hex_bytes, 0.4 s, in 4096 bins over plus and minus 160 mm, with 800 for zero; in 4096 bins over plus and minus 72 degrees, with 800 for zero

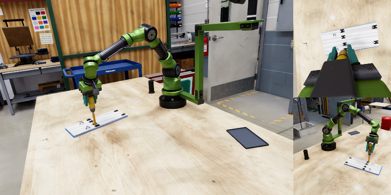R -311 330 940, -27 90 34, 78 -1 63, 34. Camera 473, -3 33 94, 100 8 0

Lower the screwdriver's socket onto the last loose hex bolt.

8237FB7F4800800800BE0
